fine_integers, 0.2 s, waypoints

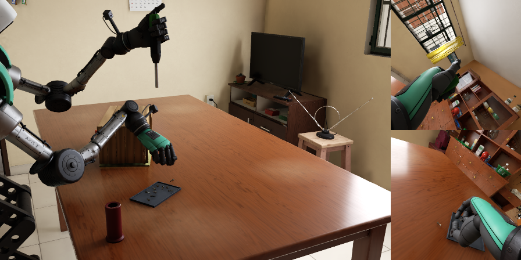R 574 -77 64, 17 -3 -98, 47 -88 11, 0, tips 17 36 106, 18 58 108, 6 44 74, -10 40 66, -21 39 59. L 569 -67 530, 9 -96 28, -97 -15 -18, 0, tips 66 -95 78, 21 -42 88, 5 -32 77, -11 -34 76, -29 -46 77. Base. Camera 156 -1243 582, 39 87 -30, 91 -41 0
57359,-7660,6434,29651,7566,2490,0,1736,3599,10622,1839,5769,10764,650,4363,7419,-986,4031,6601,-2106,3898,5927,56911,-6708,52964,9898,-10875,15635,0,6617,-9539,7834,2141,-4216,8768,547,-3242,7682,-1063,-3374,7598,-2871,-4590,7732,0,0,0

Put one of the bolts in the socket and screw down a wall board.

57788,-7196,2034,31057,5701,2801,13,1742,3603,10622,1863,5726,10727,632,4378,7378,-988,4035,6608,-2088,3895,5931,56942,-6686,52996,9948,-11019,15665,0,6328,-9656,7975,2142,-4094,8522,545,-3388,7152,-1075,-3602,7418,-2872,-4540,7657,1,13,0
